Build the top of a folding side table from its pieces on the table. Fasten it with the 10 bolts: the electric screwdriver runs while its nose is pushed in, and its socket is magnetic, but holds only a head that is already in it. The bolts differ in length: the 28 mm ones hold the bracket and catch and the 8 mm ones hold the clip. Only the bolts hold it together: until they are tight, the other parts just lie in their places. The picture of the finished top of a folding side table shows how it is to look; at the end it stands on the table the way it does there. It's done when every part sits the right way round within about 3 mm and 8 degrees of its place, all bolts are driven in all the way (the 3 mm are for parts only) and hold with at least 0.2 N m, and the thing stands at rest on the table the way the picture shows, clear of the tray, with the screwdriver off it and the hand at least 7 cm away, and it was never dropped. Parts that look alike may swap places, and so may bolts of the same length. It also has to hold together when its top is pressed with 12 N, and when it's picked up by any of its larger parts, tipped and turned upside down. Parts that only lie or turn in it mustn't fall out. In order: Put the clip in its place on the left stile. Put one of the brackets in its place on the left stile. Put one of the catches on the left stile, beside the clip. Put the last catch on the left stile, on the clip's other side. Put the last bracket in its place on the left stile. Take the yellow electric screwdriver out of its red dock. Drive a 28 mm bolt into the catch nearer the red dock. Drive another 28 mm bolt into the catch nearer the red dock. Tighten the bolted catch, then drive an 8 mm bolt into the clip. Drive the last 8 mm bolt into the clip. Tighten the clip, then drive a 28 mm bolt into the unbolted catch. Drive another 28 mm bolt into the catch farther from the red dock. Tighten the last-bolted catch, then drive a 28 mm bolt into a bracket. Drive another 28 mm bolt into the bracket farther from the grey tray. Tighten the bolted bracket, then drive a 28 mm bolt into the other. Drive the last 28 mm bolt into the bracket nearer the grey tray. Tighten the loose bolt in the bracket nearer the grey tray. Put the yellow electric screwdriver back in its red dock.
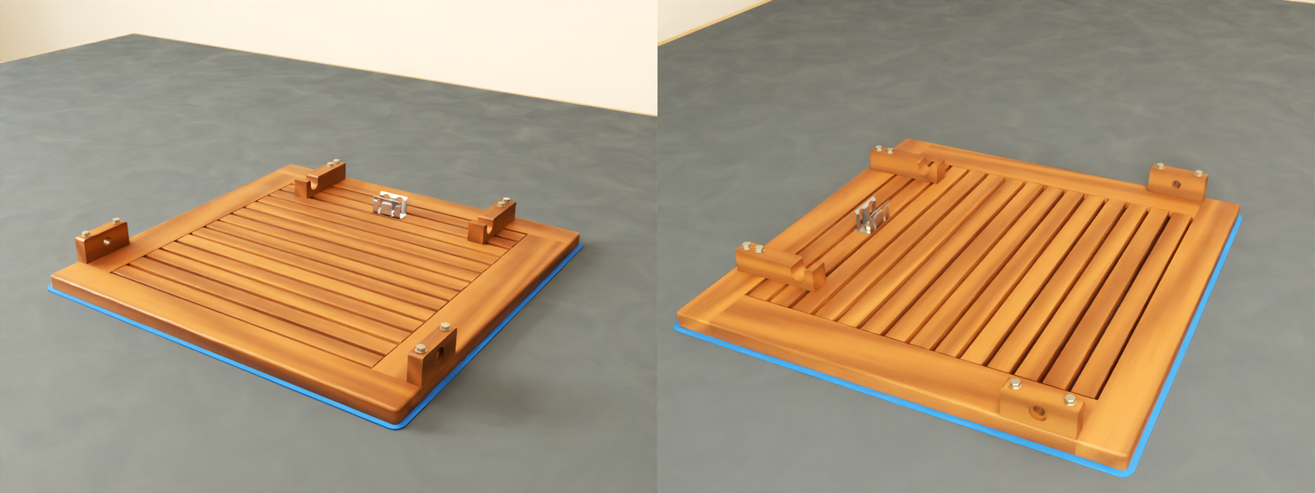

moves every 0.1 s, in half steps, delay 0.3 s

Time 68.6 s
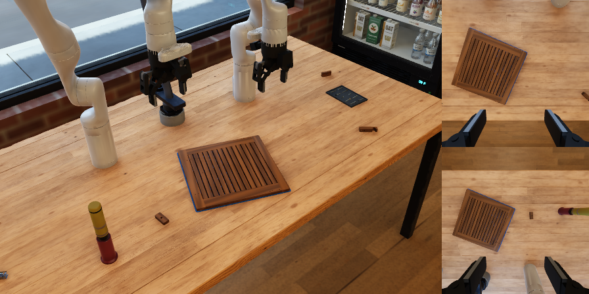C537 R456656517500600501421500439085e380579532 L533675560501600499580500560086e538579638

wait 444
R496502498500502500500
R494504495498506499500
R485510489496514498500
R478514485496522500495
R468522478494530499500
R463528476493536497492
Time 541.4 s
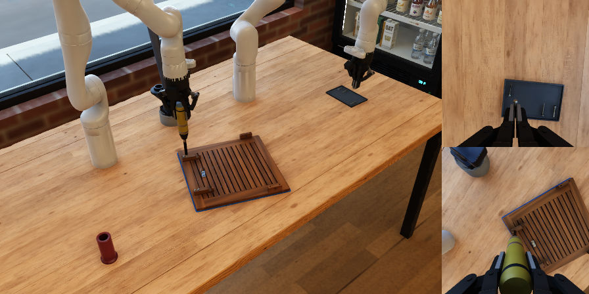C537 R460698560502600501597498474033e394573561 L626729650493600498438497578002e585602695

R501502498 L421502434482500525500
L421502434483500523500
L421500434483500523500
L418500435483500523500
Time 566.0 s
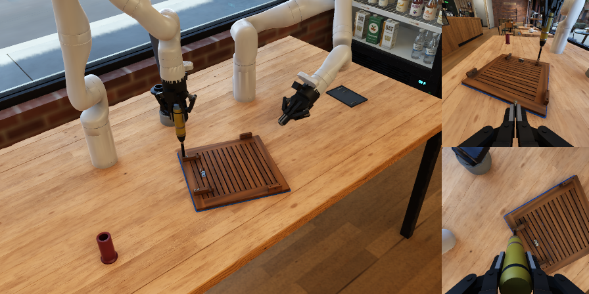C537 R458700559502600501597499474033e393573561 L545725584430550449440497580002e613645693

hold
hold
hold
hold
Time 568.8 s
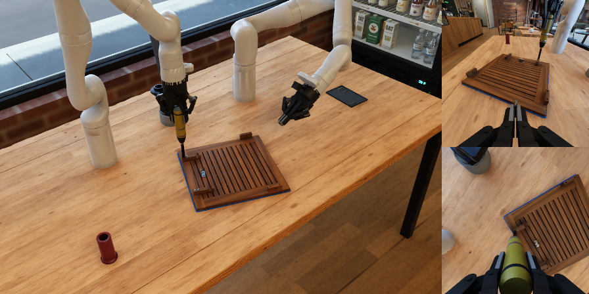C537 R458701559501600501597499474033e394573560 L545725584430550449440497580002e613645693

hold
hold
R497512501
hold
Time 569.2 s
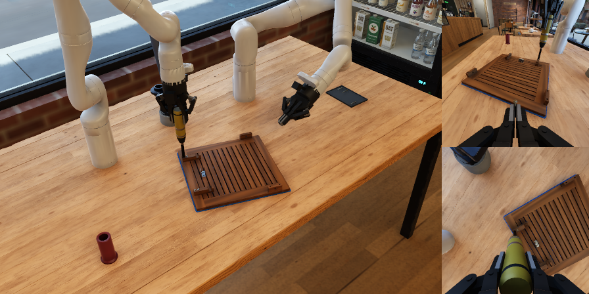C537 R458702559502600501597499474033e394573561 L545725584430550449440497580002e613645693

hold
hold
hold
hold
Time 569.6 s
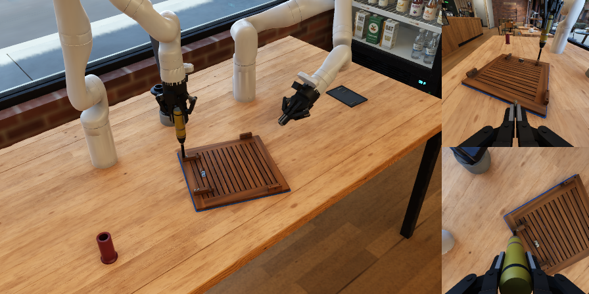C537 R458702559502600500597499474033e394573560 L545725584430550449440497580002e613645693

hold
hold
hold
hold
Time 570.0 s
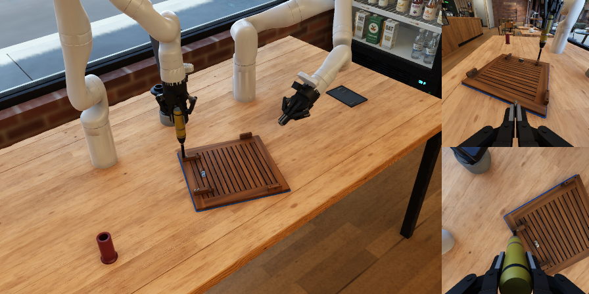C537 R458702559501600500597499474033e394573560 L545725584430550449440497580002e613645693

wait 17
R497506501
R497500501
R496484498
R496468498
R501452498
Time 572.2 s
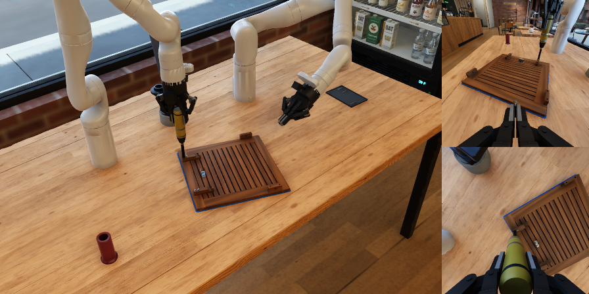C537 R458702560502600500597499474033e394573560 L545725584430550449440497580002e613645693

R512442499501500498500
R527446499504500497500
R546454502505500494500
R568470506509500491500
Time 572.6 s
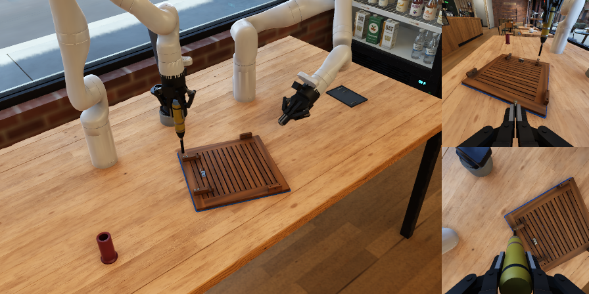C537 R458694559502600500597498474033e390572563 L545725584430550449440497580002e613645693

R588484511512500488500
R600488512513500486500
R606488510512500484500e557510454
R606486510512500484500
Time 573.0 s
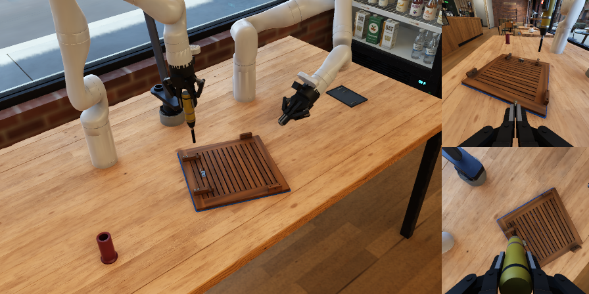C537 R466687560506600504596495474033e390572563 L545725584430550449440497580002e613645693

R607486509514500485500
R605486512515500483500
R602484513513500482500
R601480515512500484500
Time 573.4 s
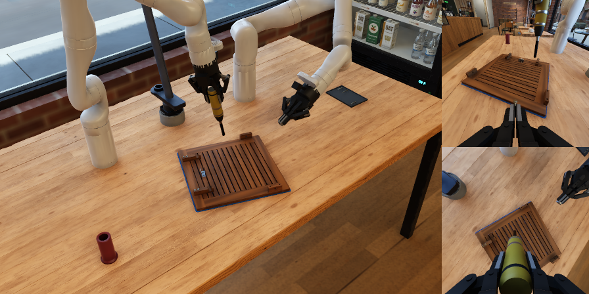C537 R490684562517597514595487473033e402574554 L545725584430550449440497580002e613645693

R601480517512500484500
R592488517513500486500
R579496515510500487500
R558506512506500492500
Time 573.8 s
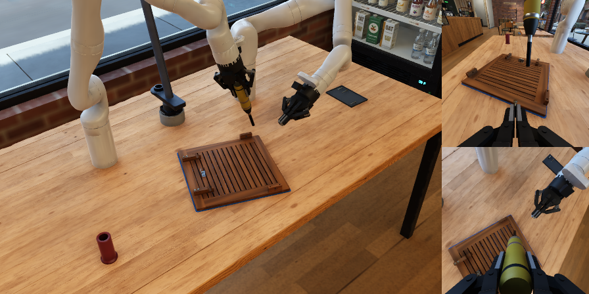C537 R512681565527593523594480472033e414578546 L545725584430550449440497580002e613645693

R537514511503500495500
R519514507502502496500
R507510503
R501504503
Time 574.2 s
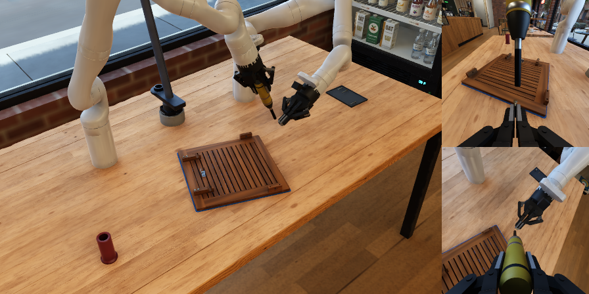C537 R527681568533590529592475471033e424583542 L545725584430550449440497580002e613645693

hold
hold
hold
hold
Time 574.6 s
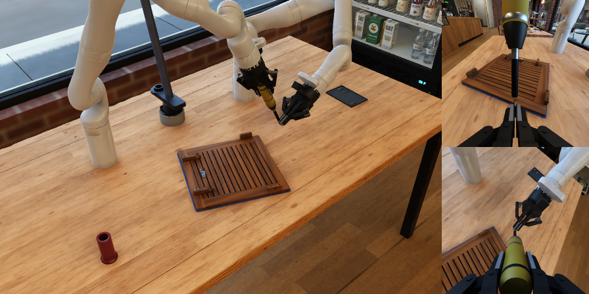C537 R528684569535589529592474470033e427584541 L546725584430550449440497580002e613645693

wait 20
R502500501
R504502502
R504506502
R504506502502502501500
R501506503505512503500
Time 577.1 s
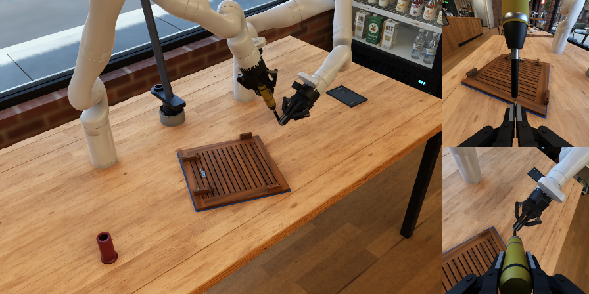C537 R528684569535589529592474470033e427584541 L545725584430550449440497580002e613645693

R501502503508522506500
R499500502509528509500 L500498500
R501500503511530510500
R501502503513532510500
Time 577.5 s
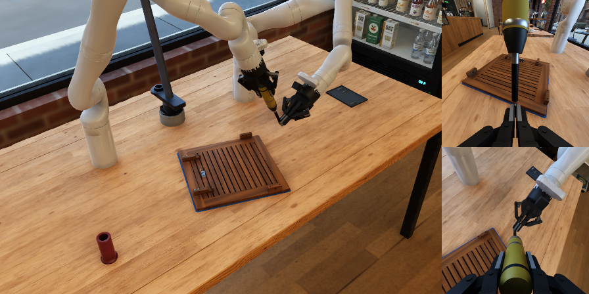C537 R529685569535589529590476464033e428585541 L546725584430550449440497580002e613645693

R499502502513534510500
R499502502513534510500
R499502502513532510500
R501502503513532510500 L498498499
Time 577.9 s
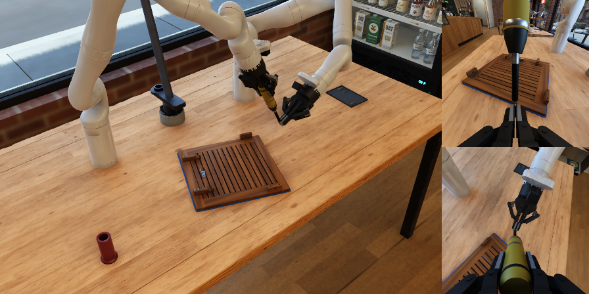C537 R529685569535589529583485446033e428584544 L546725584430550449440497580002e613645693

R501502503513532510500
R501502503513532510500
R500502500514532509500
R499502502514534509500
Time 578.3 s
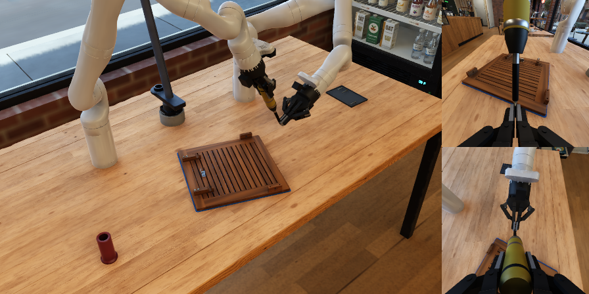C537 R529685569535589528565498424033e428583547 L546725584430550449440497580002e613645693

R501502503513534510500e502500505
R502502501513532510500
R502502501511528510500
R500504500508522506500
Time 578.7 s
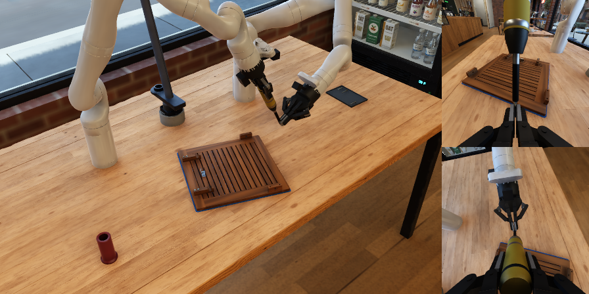C537 R528686570535589528545511411033e428583549 L546725584430550449440497580002e613645693

R501504503505514504500
hold
hold
hold
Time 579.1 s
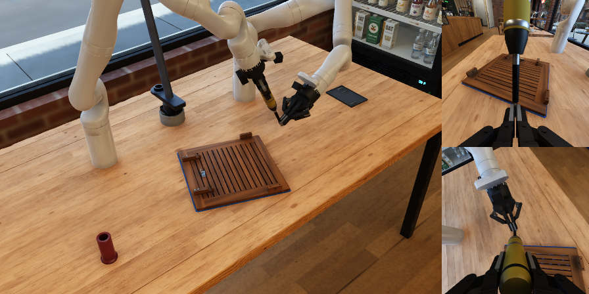C537 R528686570535589528527519406033e428583551 L546725584430550449440497580002e613645693

hold
hold
hold
L500498500499500502500
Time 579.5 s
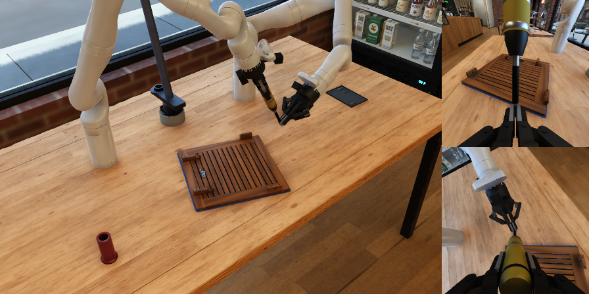C537 R528686570535589528525520405033e428583551 L546725584430550449440497580002e613645693

hold
hold
hold
hold
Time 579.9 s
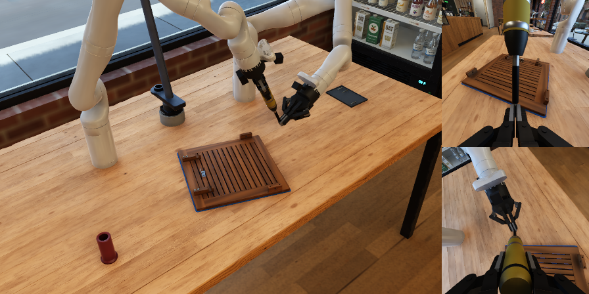C537 R528686570535589528526520405033e428583551 L546725584430550449440497580002e613645693

hold
hold
hold
hold
hold
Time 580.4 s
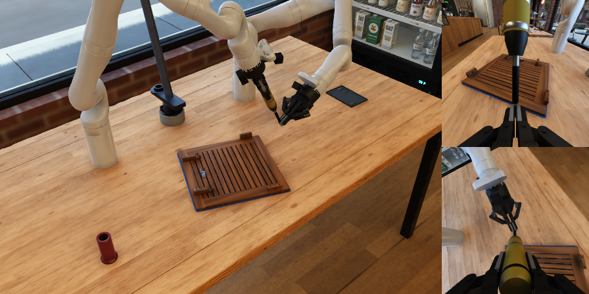C537 R528686570535589528526520405033e428583551 L546725584430550449440497580002e613645693

hold
hold
hold
hold
hold
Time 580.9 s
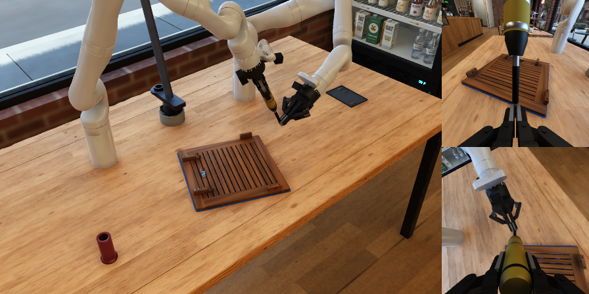C537 R528686570535589528526520405033e428583551 L546725584430550449440497580002e613645693

hold
hold
hold
hold
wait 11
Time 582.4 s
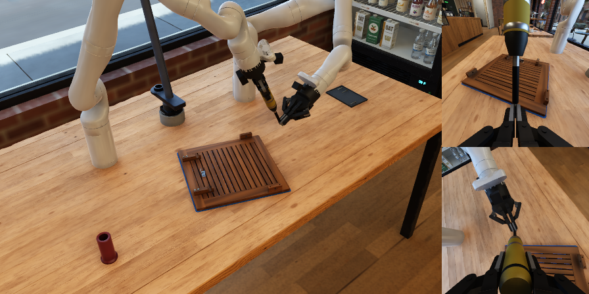C537 R528686570535589528526520405033e428583551 L546725584430550449440497580002e613645693

hold
hold
hold
hold
hold
R500500500
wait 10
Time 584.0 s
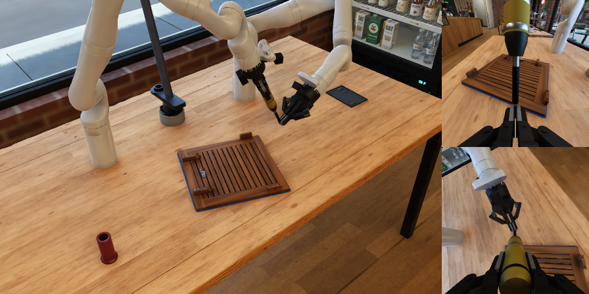C537 R528686570535589528526520405033e428583551 L546725584430550449440497580002e613645693

hold
hold
hold
hold
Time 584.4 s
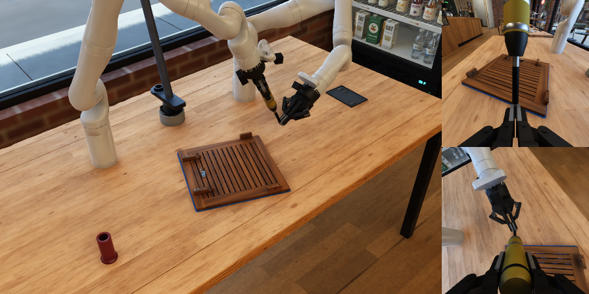C537 R528686570535589528526520405033e428583551 L546725584430550449440497580002e613645693

hold
hold
hold
hold
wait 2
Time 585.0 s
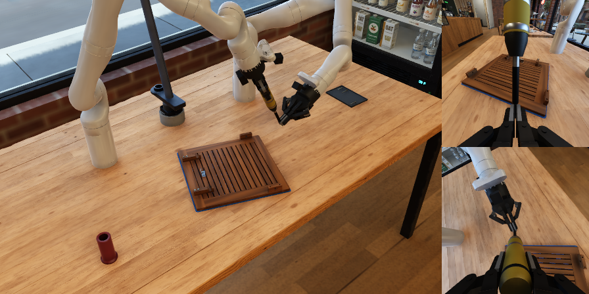C537 R528686570535589528526520405033e428583551 L546725584430550449440497580002e613645693

hold
hold
hold
hold
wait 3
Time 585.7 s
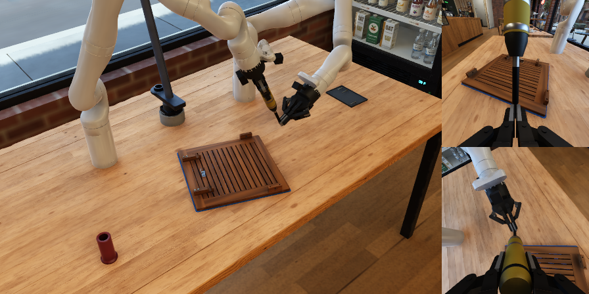C537 R528686570535589528526520405033e428583551 L546725584430550449440497580002e613645693

hold
hold
hold
hold
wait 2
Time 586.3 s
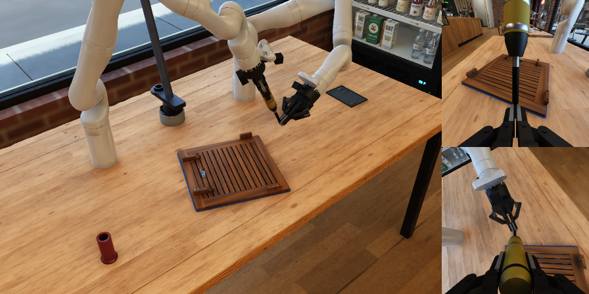C537 R528686570535589528526520405033e428583551 L546725584430550449440497580002e613645693

hold
hold
hold
hold
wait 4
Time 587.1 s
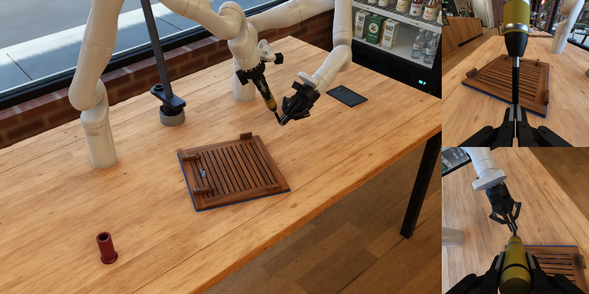C537 R528686570535589528526520405033e428583551 L546725584430550449440497580002e613645693

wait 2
L500502500500500500514
L500500500500500500507
hold
L500500500
L502500501
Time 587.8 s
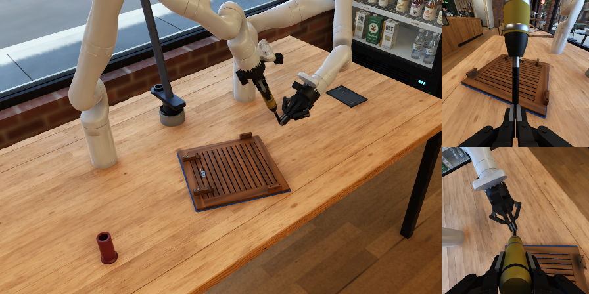C537 R528686570535589528526520405033e428583551 L546725584430550449440497580002e613645693

R500494500 L505498504
R499492497500500500500 L514492509
R501490485497500501500 L524484516
R501490470496500505500 L533480524502498501500
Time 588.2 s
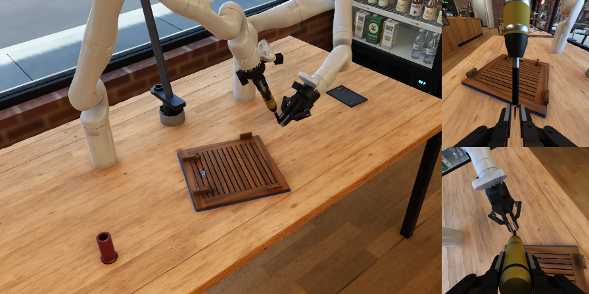C537 R528687570535589528526520405033e428583551 L545725584430550449440497580013e613645693

R508490446493500510500 L536480531508496502500
R513490426489500515500 L535484534514492504500
R515492412485500517500 L532494535522488506500
R517494408482500518500 L530504534527484508500
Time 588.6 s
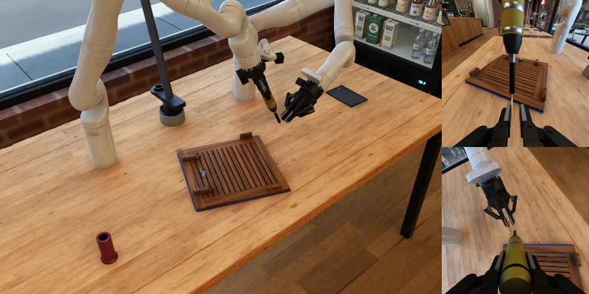C537 R528685567534590526525518405033e429583551 L550722588430550449439496579013e611643697

R520498403482500518500 L530508534531482508500
R520502401482500518500 L530508534533480509500
R521508399482502518500 L530508534531480508500
R520512401482502518500 L530512534531480508503
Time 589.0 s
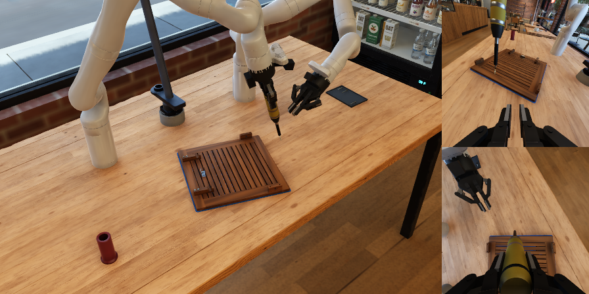C537 R531683552524595519524513404033e438588549 L556720594432554450434486574013e606634701

R516518415486500515500 L529510536530478507500
R510524432488500512500 L528508535530478507500
R505528456492500507500 L527508537528478507500
R501526479496500505500 L528508535529478505496
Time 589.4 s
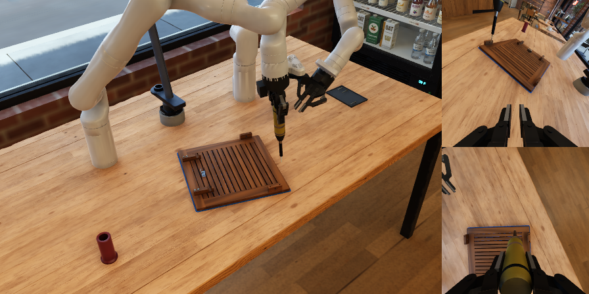C537 R535684529508600505522503402033e452599545 L563722602436561454425464556013e601624700

R500518491497500501500 L530508534529476505500
R498510499 L531508532529476505500
R499502502 L530508534528476507506
L528506533527474504500
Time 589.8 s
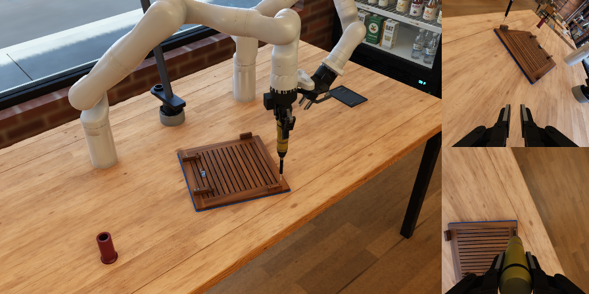C537 R536690519502600500522499402033e459607542 L569724610440568457420450534016e596616698

L531506532527474504500
R500500500 L533506533527472504500
L532506535527472504500
L528506535525472503500
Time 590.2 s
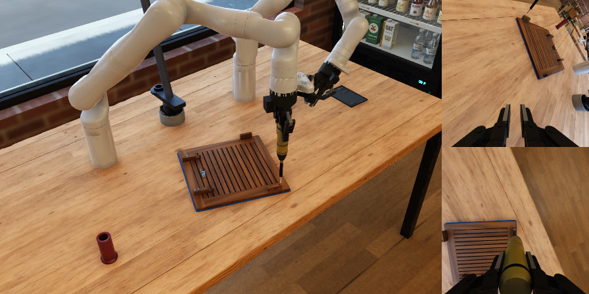C537 R536691519502600499522499402033e459607543 L576726617445574461418443508014e591609695

L526508534525472503500
L527508537523472502500
L528506535524472500503
L528506535524470500500
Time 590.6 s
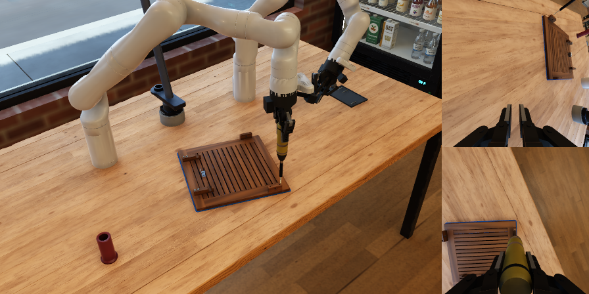C537 R536691519502600499522499402033e459607542 L582727625450579464421442480012e587603692

L527506533524470500500
L528506533522468500495
L531504532521468499500
L530502534520470501500
